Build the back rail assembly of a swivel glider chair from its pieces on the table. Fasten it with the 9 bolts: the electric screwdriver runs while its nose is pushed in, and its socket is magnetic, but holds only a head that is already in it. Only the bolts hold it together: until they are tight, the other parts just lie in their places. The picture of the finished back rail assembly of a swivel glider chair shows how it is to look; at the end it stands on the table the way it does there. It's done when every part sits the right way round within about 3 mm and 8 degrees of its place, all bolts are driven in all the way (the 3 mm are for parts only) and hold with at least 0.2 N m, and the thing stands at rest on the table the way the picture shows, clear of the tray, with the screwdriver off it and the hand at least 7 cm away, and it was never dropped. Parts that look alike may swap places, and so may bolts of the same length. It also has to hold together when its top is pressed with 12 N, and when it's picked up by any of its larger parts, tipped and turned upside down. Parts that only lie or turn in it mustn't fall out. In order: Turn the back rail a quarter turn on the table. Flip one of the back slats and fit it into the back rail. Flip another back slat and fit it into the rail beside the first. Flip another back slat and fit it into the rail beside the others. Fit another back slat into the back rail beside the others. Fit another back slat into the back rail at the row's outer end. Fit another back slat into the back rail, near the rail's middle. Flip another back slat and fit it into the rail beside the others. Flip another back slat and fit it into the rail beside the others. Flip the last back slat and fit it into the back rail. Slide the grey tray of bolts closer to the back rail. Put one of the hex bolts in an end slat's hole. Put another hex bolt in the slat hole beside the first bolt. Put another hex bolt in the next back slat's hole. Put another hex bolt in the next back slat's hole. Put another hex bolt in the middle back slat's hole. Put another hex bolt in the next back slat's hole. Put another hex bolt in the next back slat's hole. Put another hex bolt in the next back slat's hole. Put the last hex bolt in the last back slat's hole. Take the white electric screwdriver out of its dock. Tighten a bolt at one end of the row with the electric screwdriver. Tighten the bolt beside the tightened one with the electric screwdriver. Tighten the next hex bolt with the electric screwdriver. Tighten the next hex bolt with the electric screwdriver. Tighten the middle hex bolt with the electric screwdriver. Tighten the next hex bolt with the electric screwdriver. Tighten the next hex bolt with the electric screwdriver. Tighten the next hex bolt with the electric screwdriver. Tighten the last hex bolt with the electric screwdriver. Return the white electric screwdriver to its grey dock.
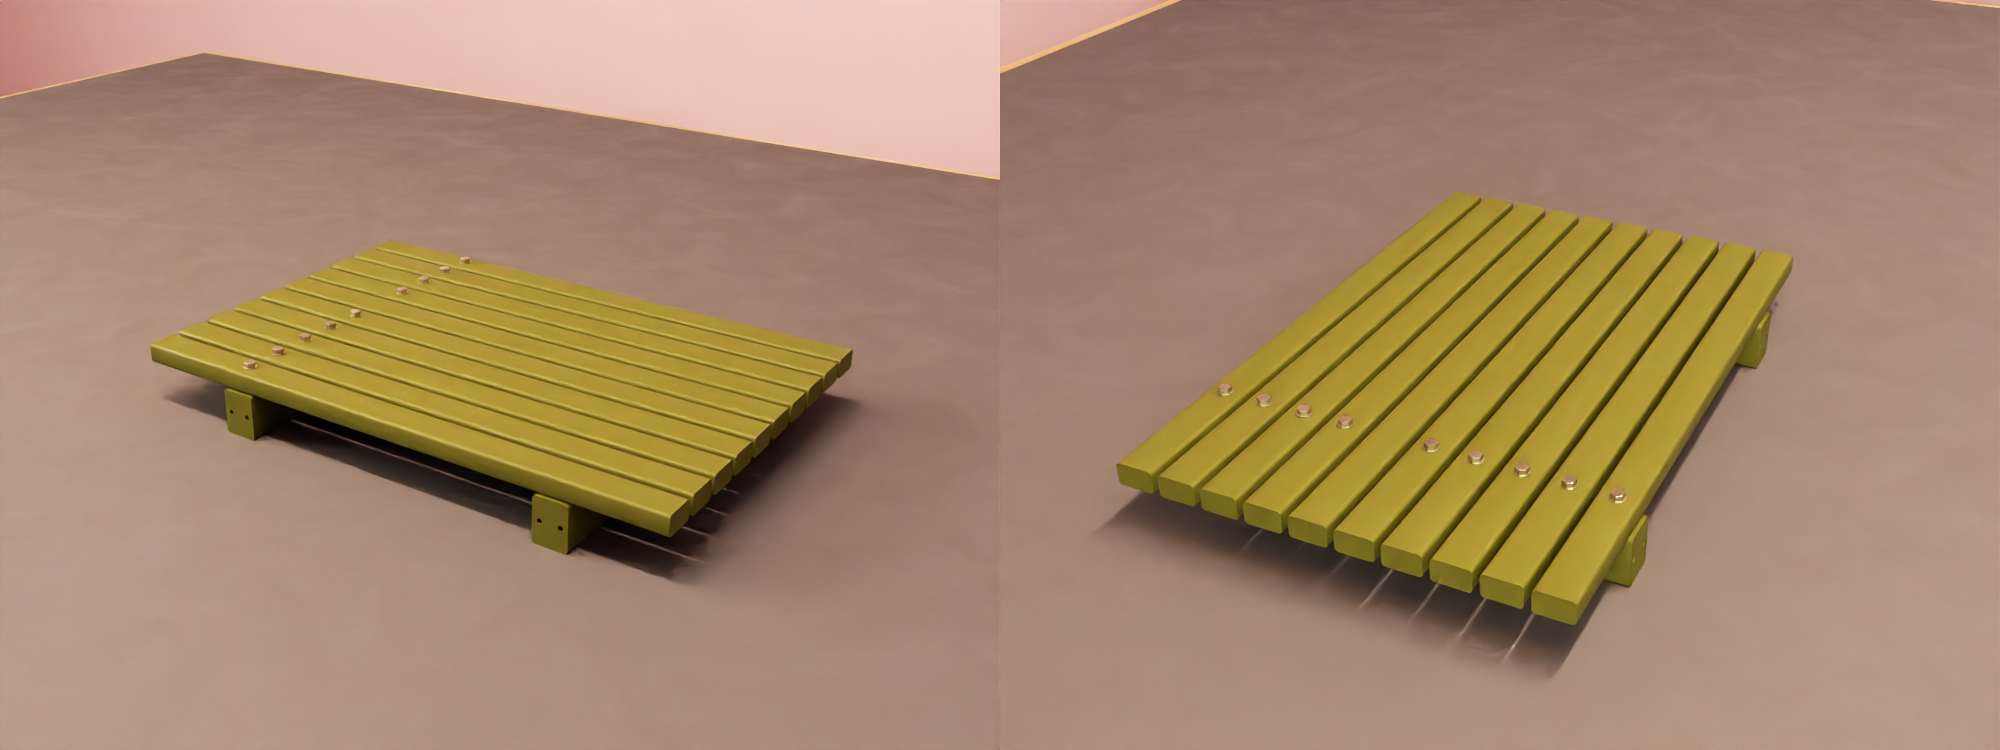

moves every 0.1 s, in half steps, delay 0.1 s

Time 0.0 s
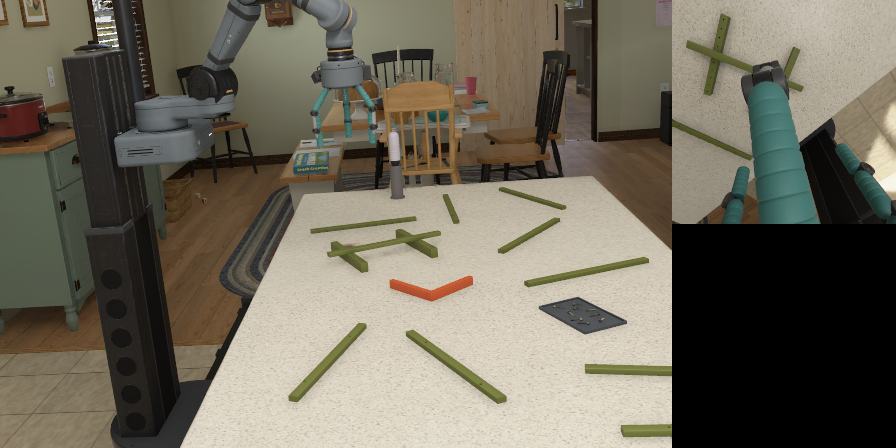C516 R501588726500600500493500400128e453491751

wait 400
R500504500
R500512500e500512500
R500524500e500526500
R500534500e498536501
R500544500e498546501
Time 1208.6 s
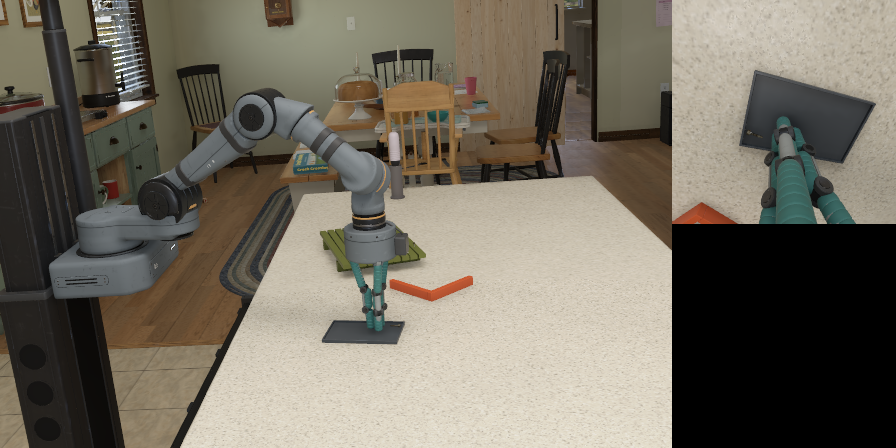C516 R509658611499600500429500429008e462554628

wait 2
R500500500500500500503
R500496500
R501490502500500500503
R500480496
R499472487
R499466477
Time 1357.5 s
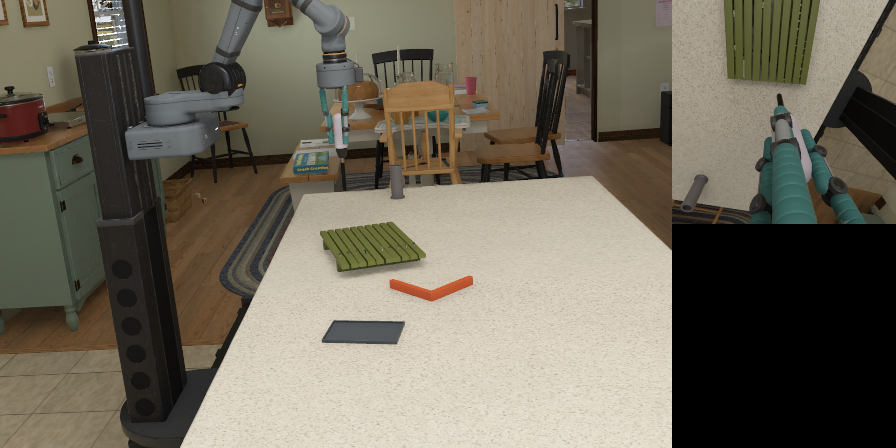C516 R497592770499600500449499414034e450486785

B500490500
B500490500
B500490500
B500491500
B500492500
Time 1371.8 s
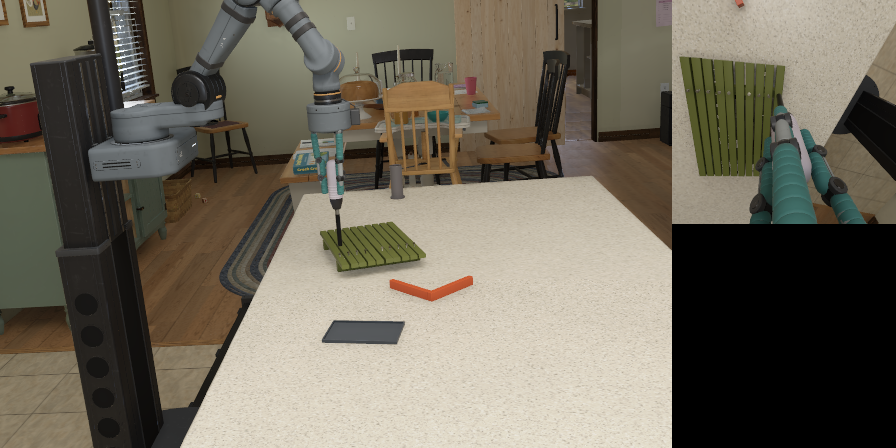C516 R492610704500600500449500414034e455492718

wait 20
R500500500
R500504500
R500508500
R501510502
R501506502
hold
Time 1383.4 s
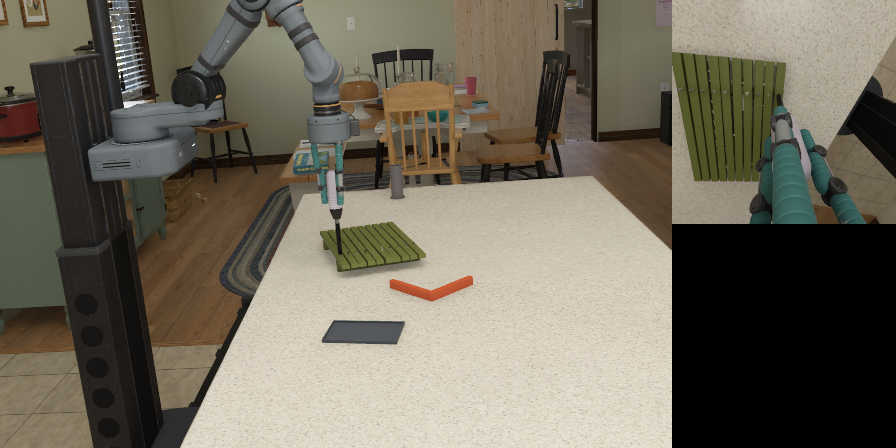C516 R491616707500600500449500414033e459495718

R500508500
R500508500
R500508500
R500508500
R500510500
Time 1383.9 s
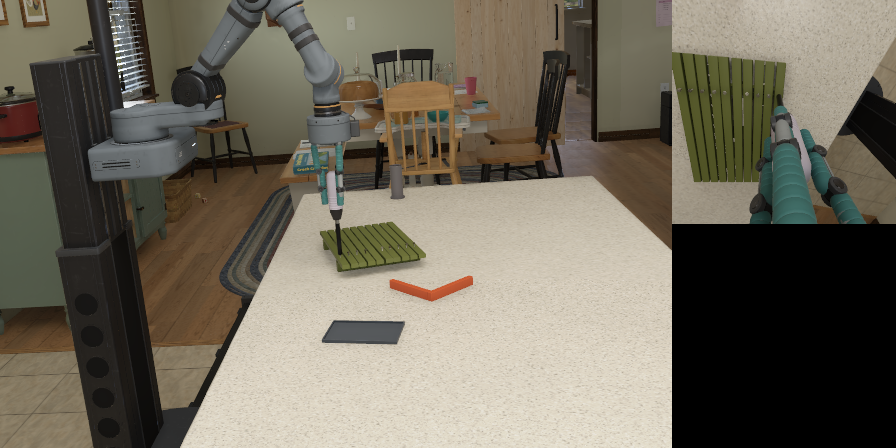C516 R491617707500600500449500414033e459495718

hold
hold
hold
hold
R500510500
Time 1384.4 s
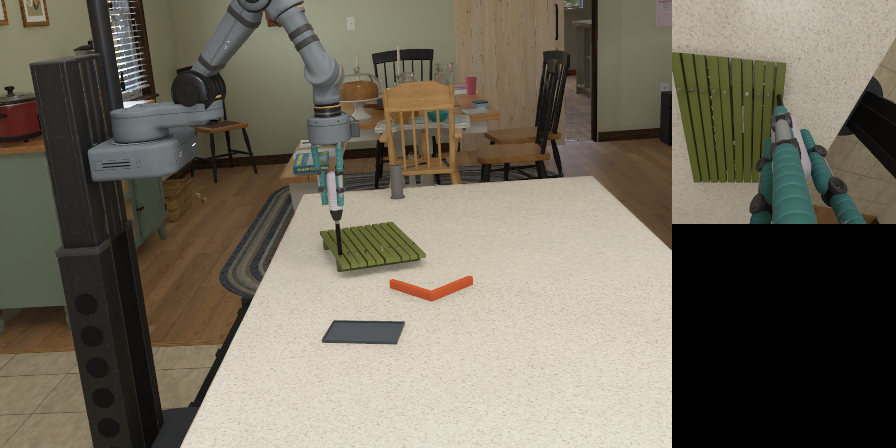C516 R492617707500600500449500414033e459496718

hold
hold
hold
hold
hold
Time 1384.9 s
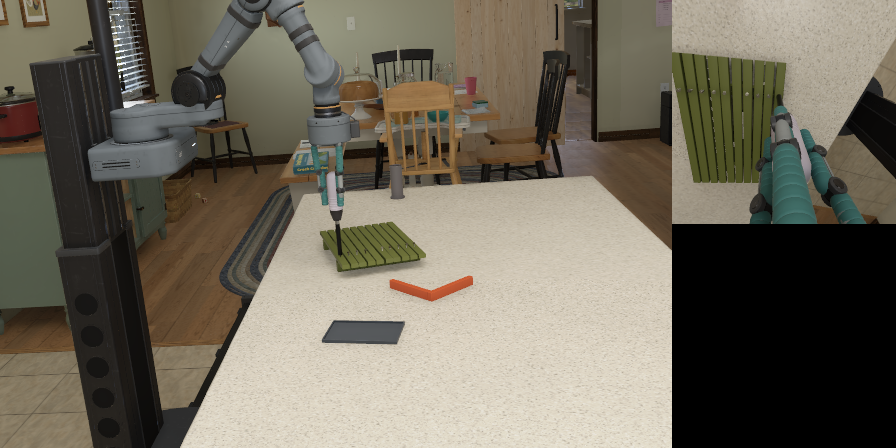C516 R492617707500600500449500414033e459496718

hold
hold
hold
R500510500
R500512500
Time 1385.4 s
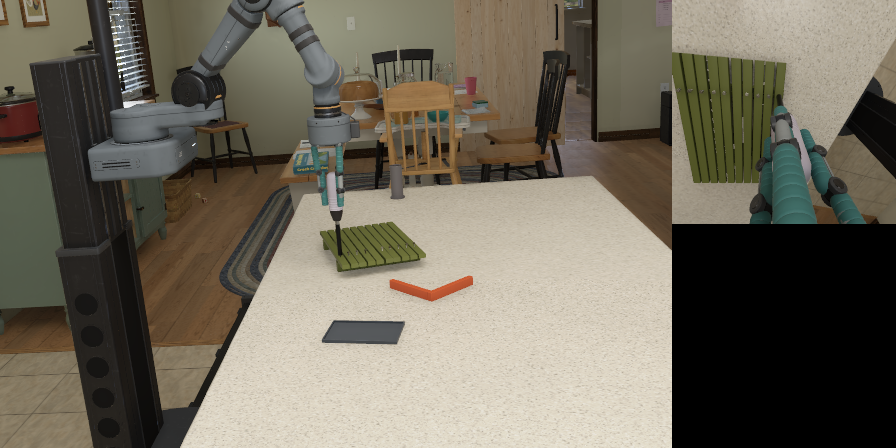C516 R492618707500600500449500414033e459496718

hold
R500512500
R500514500
hold
hold
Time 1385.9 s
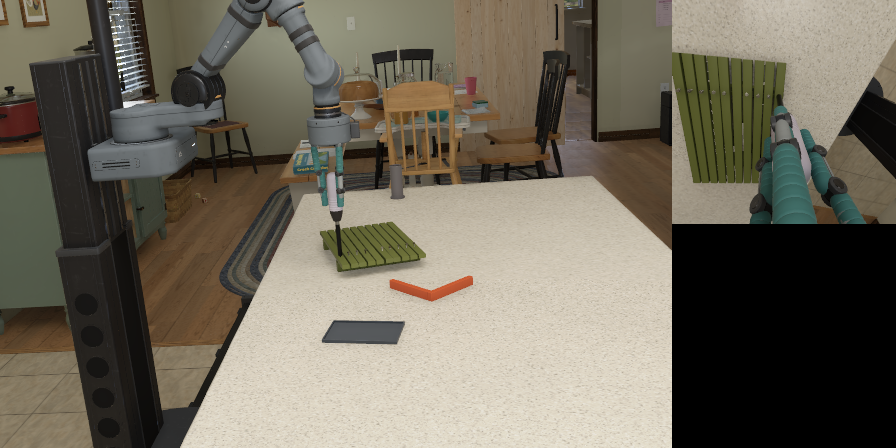C516 R491618707500600500449500414033e460496717

R500512500
hold
R500514500
hold
hold
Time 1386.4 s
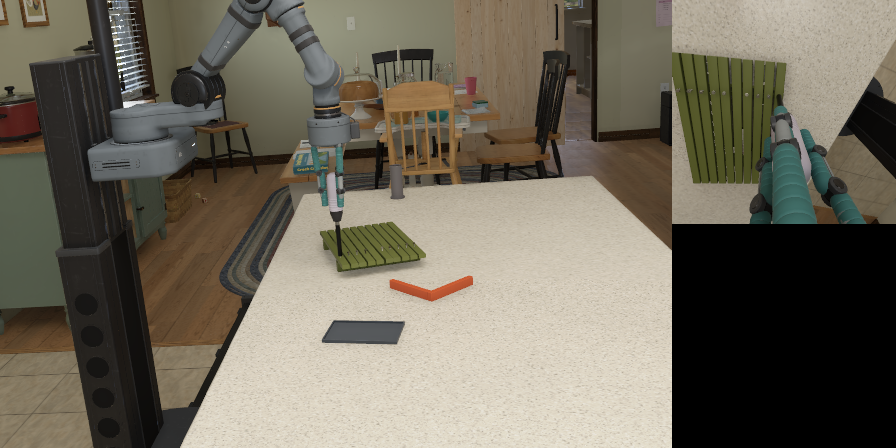C516 R491618707500600500449500414033e460496717

R500512500
hold
R500514500
hold
hold
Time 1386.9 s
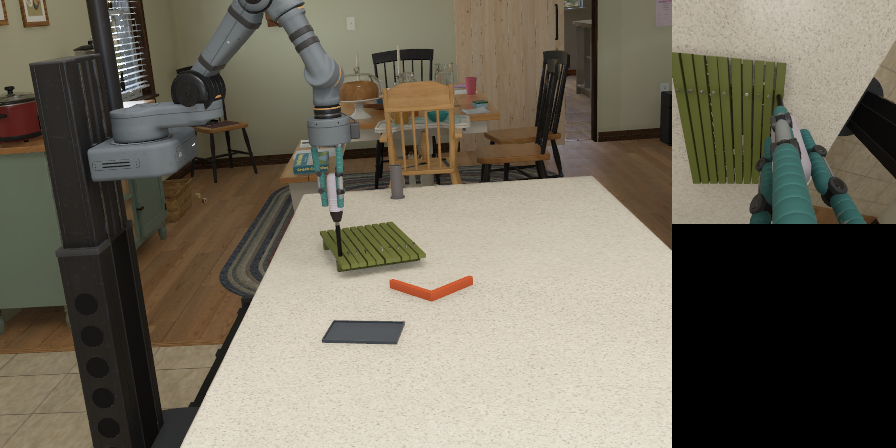C516 R491618707500600500449500414033e460496717

hold
hold
hold
hold
hold
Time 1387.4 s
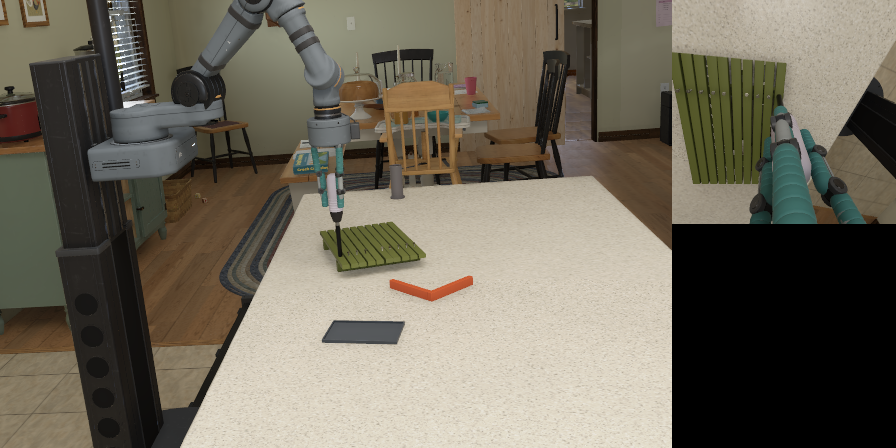C516 R492618707500600500449500414033e460496717

R500514500
hold
hold
hold
hold
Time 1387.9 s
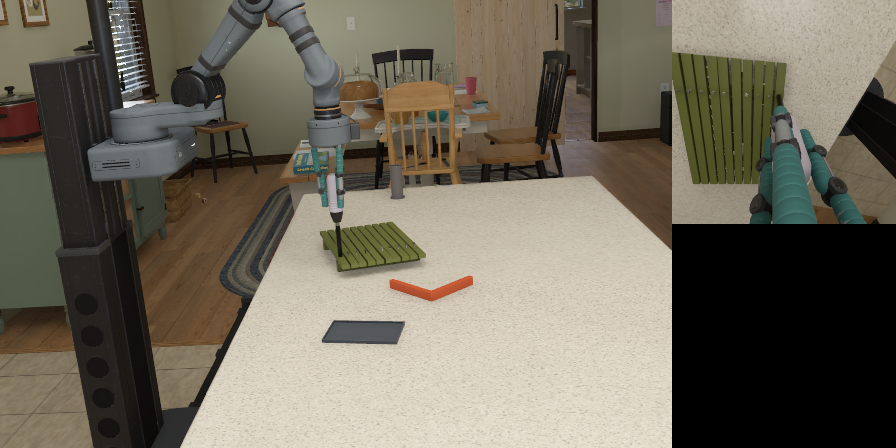C516 R492618707500600500450500414033e460496717

hold
hold
R500514500
hold
hold
hold
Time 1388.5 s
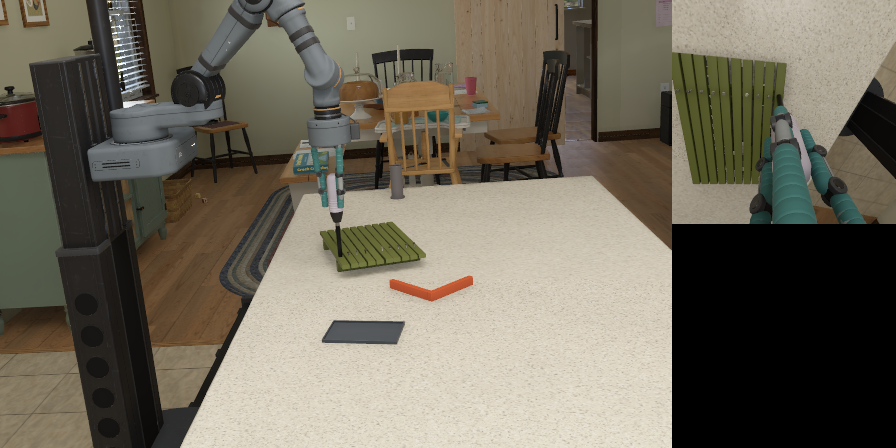C516 R492618707500600500449500414033e460496717

hold
hold
hold
hold
hold
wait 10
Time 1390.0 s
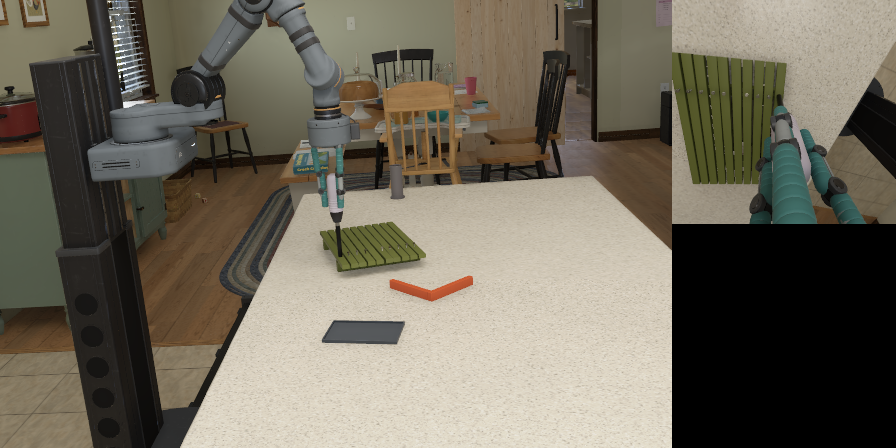C516 R492618707500600500449500414033e460496717

hold
hold
hold
hold
hold
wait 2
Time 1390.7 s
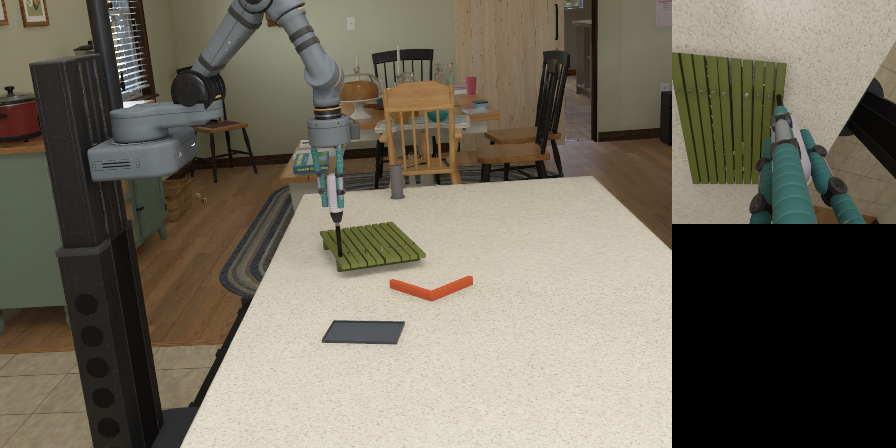C516 R492618707500600500449500414033e460496717

hold
hold
hold
hold
hold
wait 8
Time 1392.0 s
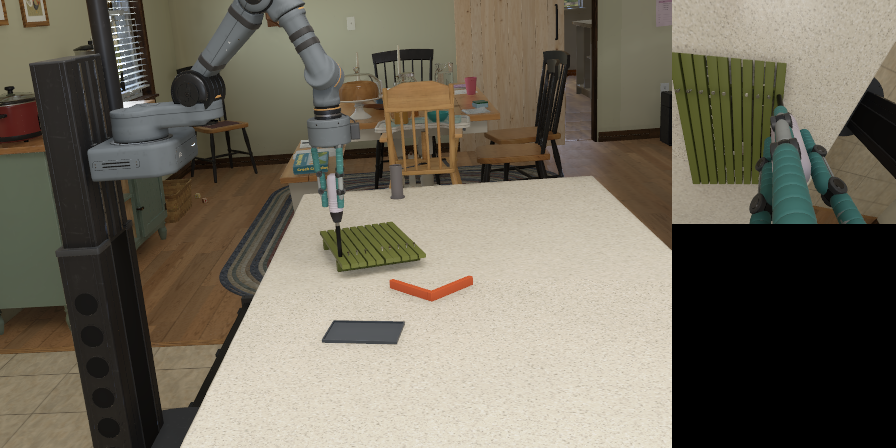C516 R492618707500600500449500414033e460496717

hold
hold
hold
hold
hold
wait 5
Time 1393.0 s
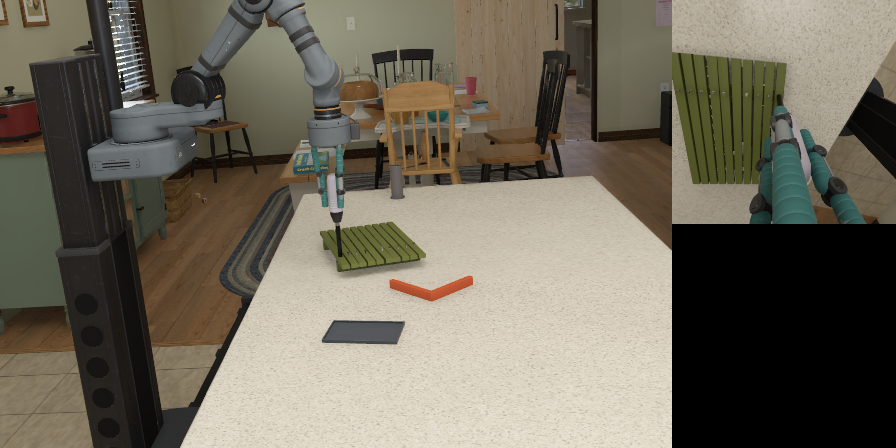C516 R492618707500600500449500414033e460496717

hold
hold
hold
hold
hold
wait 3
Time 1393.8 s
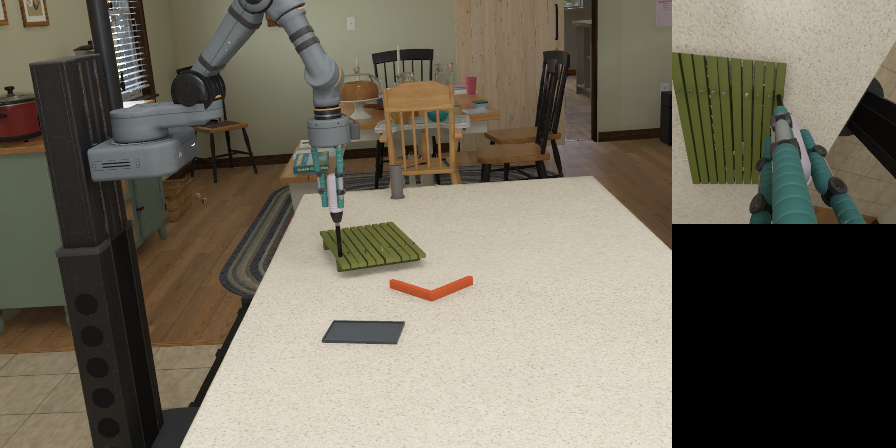C516 R492618707500600500449500414033e460496717

R500504500
R500492500
R500484500
R500480500
R504474498
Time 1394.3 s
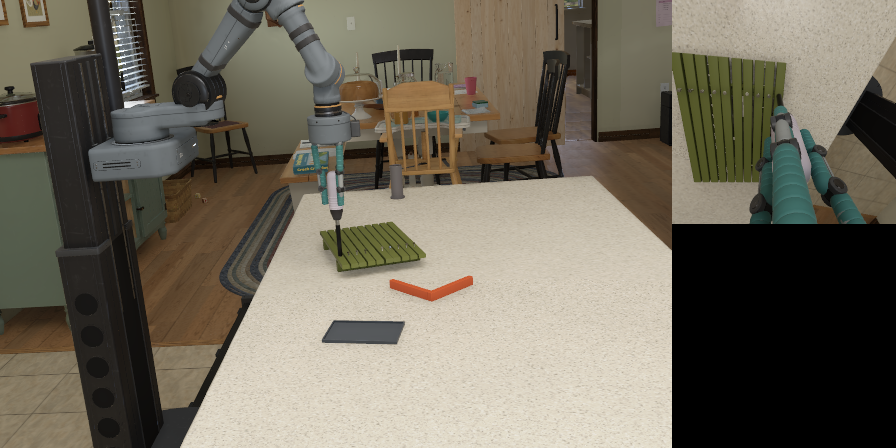C516 R492615707500600500449500414033e458495718

R506476498
R512482497
R518490497
R519496498
R517498499
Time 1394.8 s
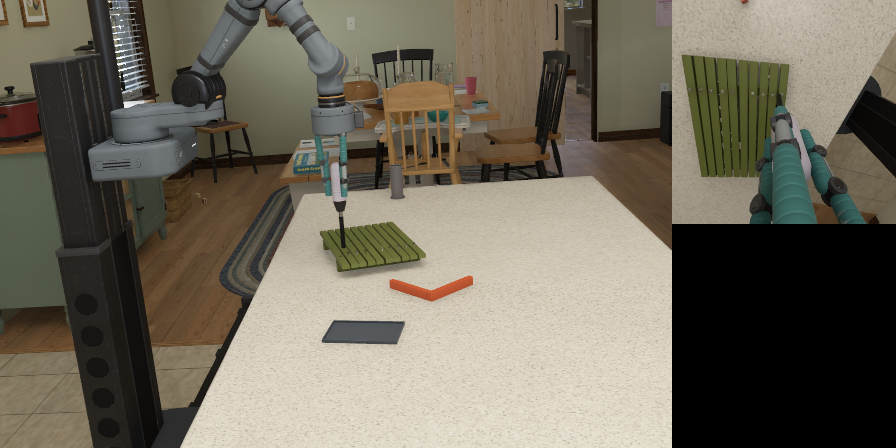C516 R495612706499600500449500414033e458494718

R514496498
R509498496
hold
hold
hold
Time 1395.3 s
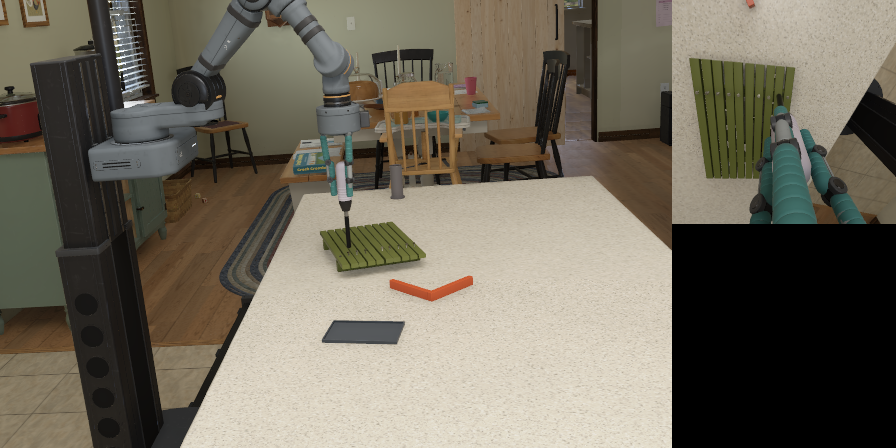C516 R497612705500600500449500414033e459495718

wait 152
R499498503
R498502505
R499504507
R499504507
R498504505
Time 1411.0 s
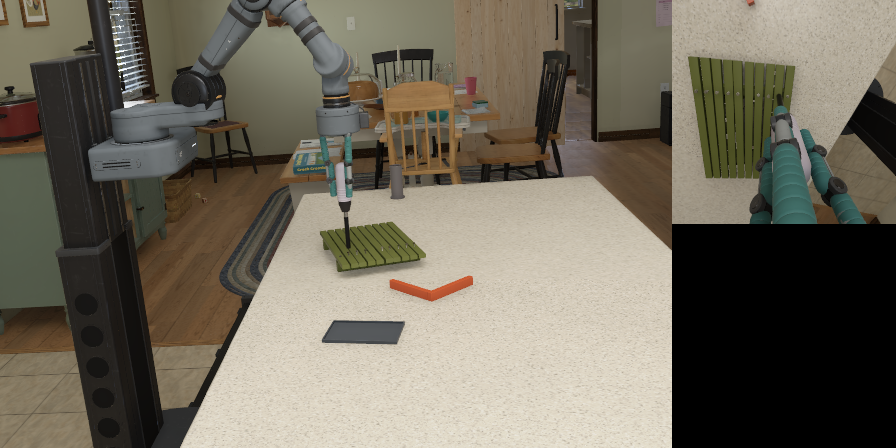C516 R497612707500600500449500414033e459495719

R497504503
R497504503
R500504504
R499504503
R498502501
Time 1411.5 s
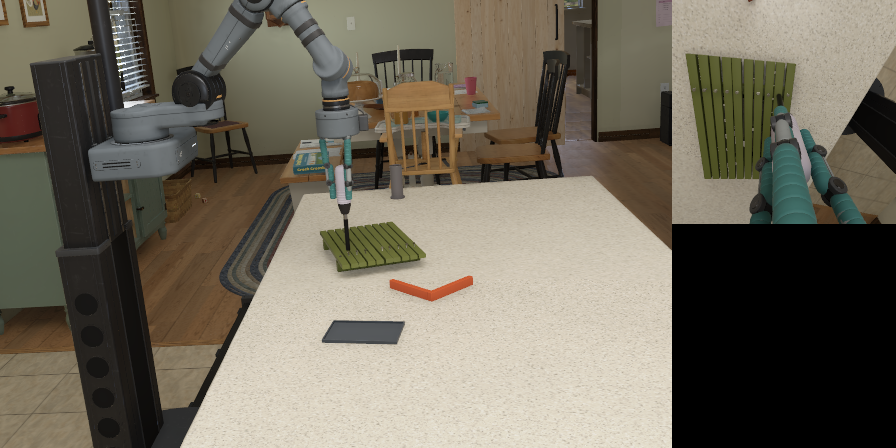C516 R497614708500600500449500414033e460496719

R498502501
R500502500
R500502500
R501502502
hold
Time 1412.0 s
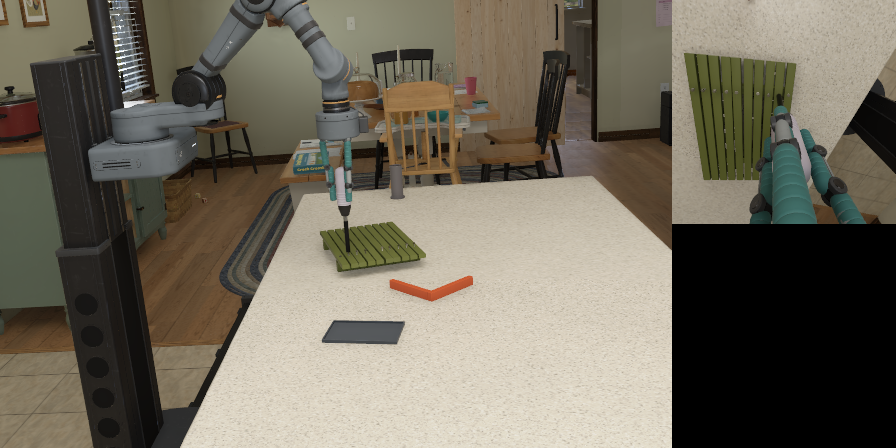C516 R497615708500600500449500414033e461496719

R498500501
R498500501
R500500500
hold
hold
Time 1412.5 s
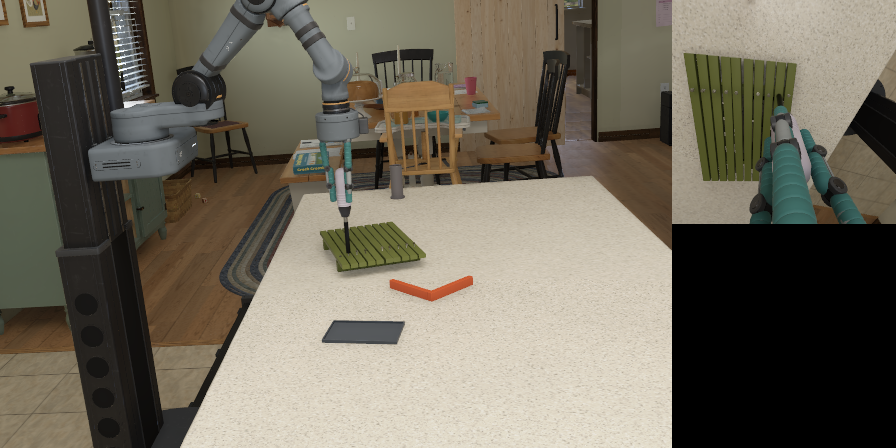C516 R497616708500600500449499414033e461497719

hold
hold
hold
hold
hold
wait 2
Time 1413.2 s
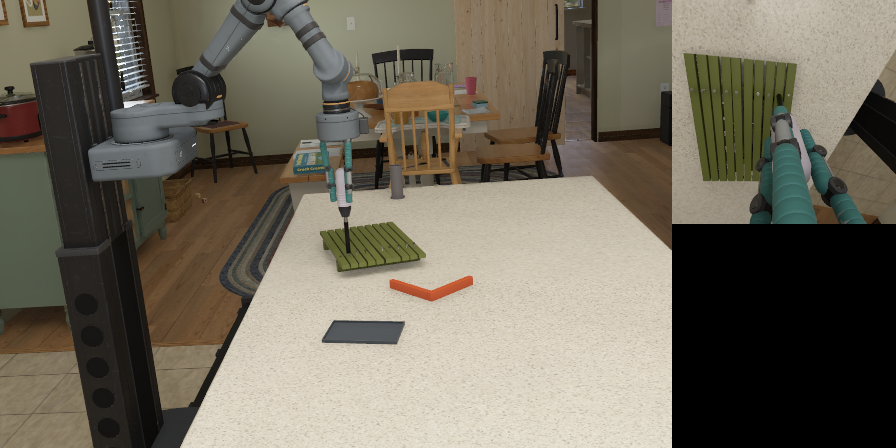C516 R497616708500600499449499414033e461497719

hold
hold
hold
hold
hold
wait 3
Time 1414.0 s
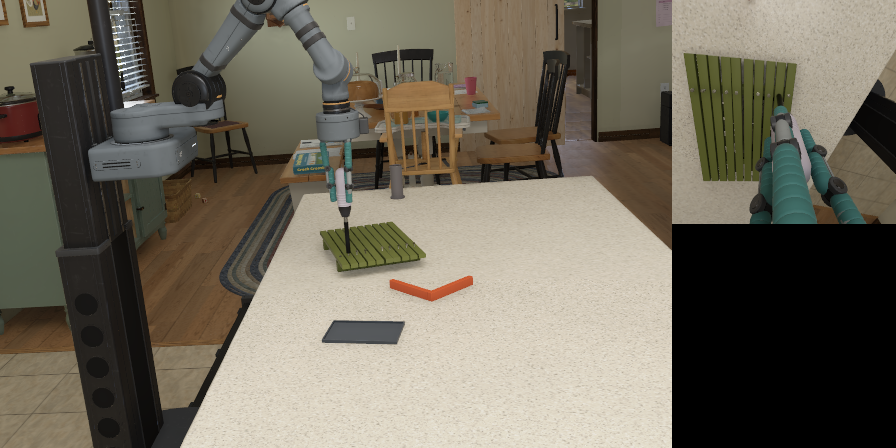C516 R497616708500600499449499414033e461497719

hold
hold
hold
hold
hold
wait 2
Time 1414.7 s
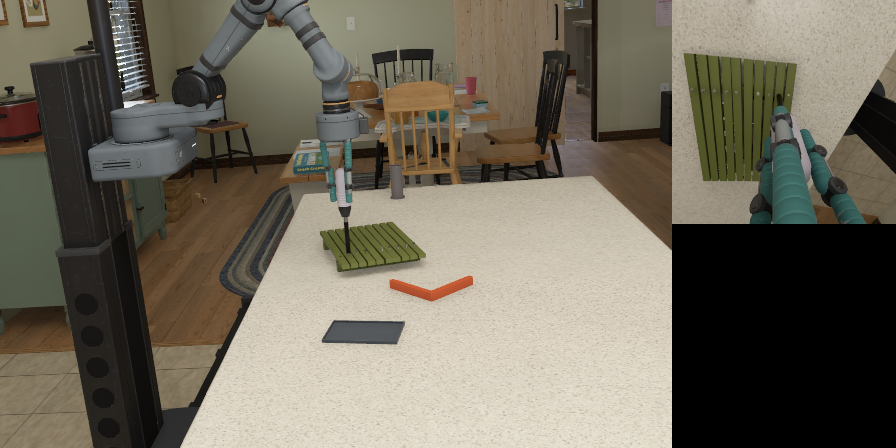C516 R497616708500600499449499414033e461497719

hold
hold
hold
hold
hold
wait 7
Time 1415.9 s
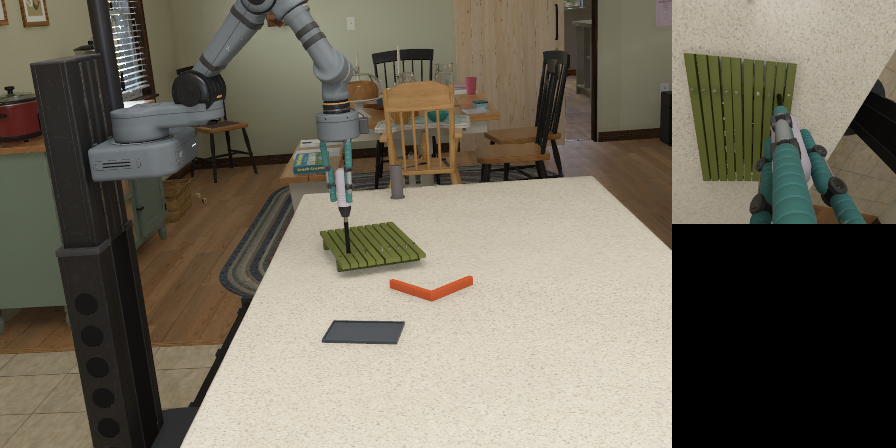C516 R497616708500600499449499414033e461497719

hold
R498500501
R498504501
R500506500
R501506502
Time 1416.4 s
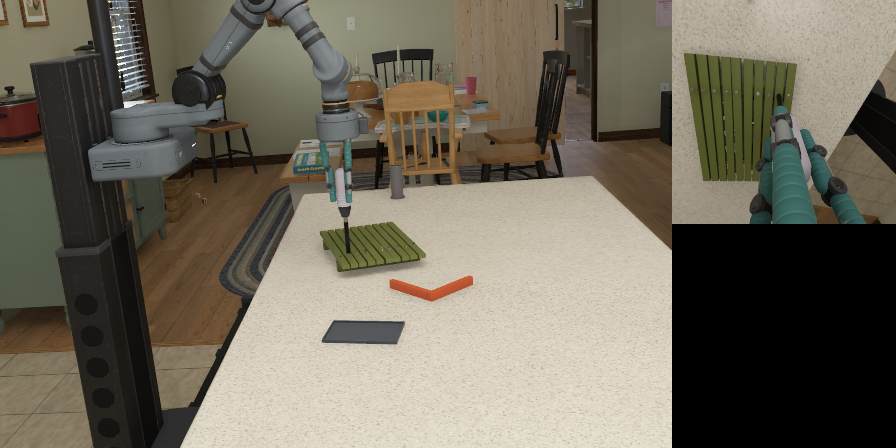C516 R497616708500600499449500414033e461497719

R501506502
hold
R500506500
R500508500
hold
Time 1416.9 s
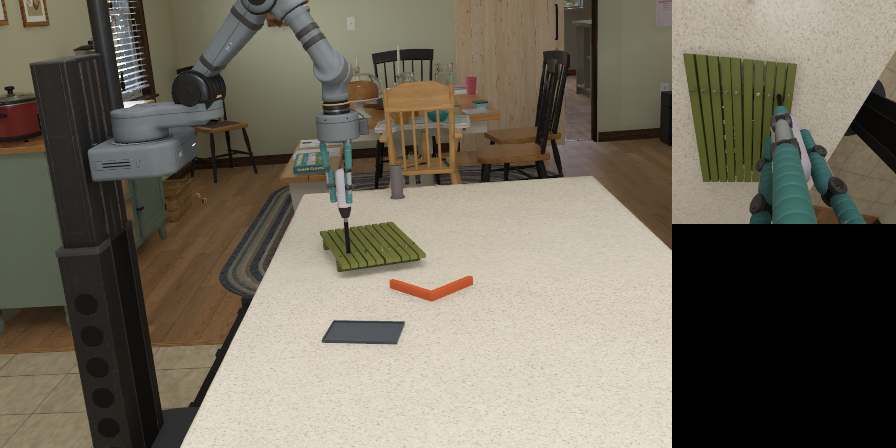C516 R497616708500600499449499414033e461497719

hold
hold
hold
R501508502
hold
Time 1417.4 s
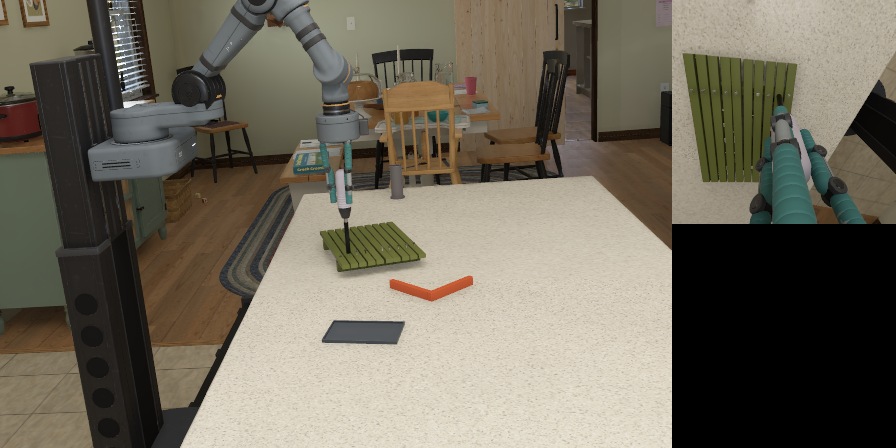C516 R497617708500600499449499414033e461497719

hold
hold
R500508500
hold
hold
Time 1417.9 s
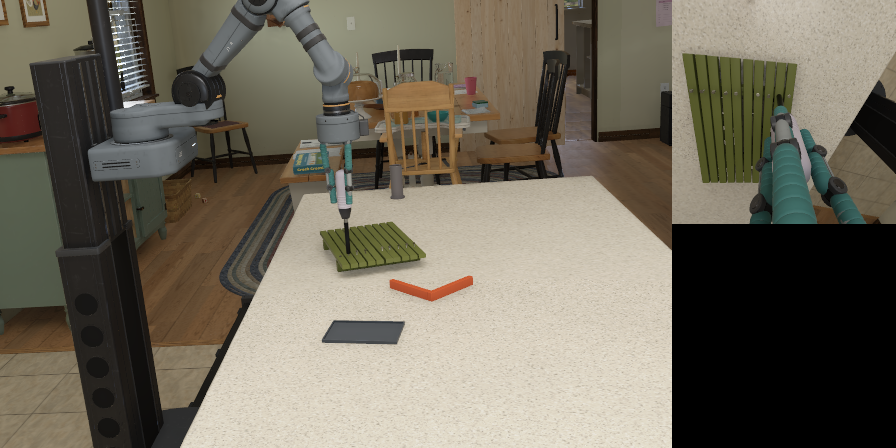C516 R497617708500600499449499414033e462497719

hold
hold
hold
hold
hold
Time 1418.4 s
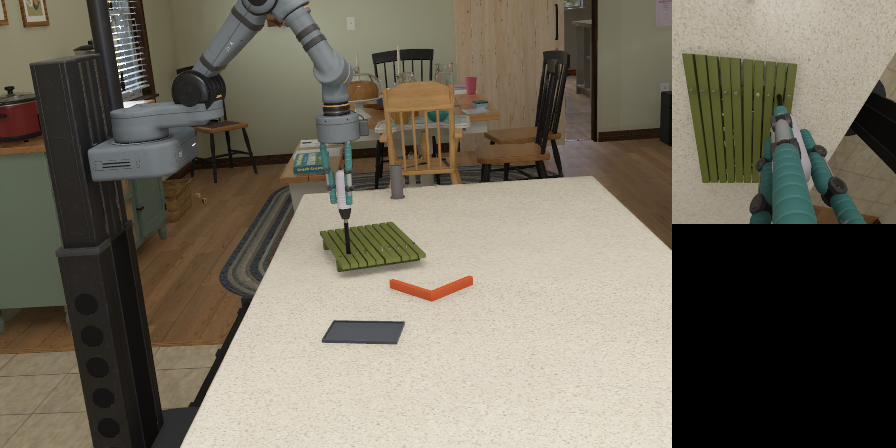C516 R497617708500600499449499414033e462497719

hold
hold
R501508502
hold
R500510500
